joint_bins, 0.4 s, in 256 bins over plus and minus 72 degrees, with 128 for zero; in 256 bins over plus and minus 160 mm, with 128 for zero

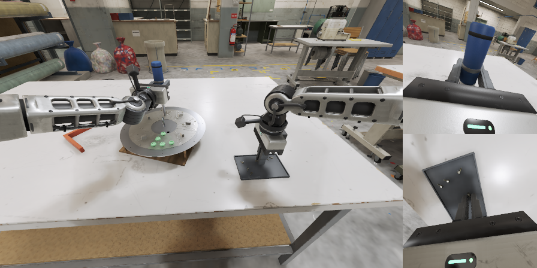R joints 98 46 -108 97 -86 77 -38, 467 -223 15, 0 0 -100, 100 -5 0, 8. L joints 94 28 -112 80 -18 -39 -59, 714 98 183, 97 -26 0, -26 -97 0, 34. Torso joints 271. Base. Head -4 38. Camera 126 -6 397, 78 -6 -62, -7 -100 0

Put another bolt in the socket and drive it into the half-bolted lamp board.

128 128 128 128 128 128 128 21 128 127 128 128 128 128 128 0 128 128 128 128 128 128
